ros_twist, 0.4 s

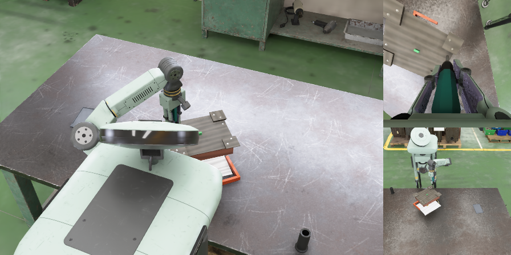R 569 137 317, 1 0 -100, -91 41 -1, 27. Base. Camera -529 -409 1448, 67 29 -69, 39 -92 -1

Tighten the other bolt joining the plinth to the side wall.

twist: {linear: {x: -0.003, y: 0.004, z: 0.000}, angular: {x: 0.00, y: -0.01, z: -1.93}}
gripper: {position: 0.000}
cmd_vel: {linear: {x: 0.000, y: 0.000}, angular: {z: 0.000}}
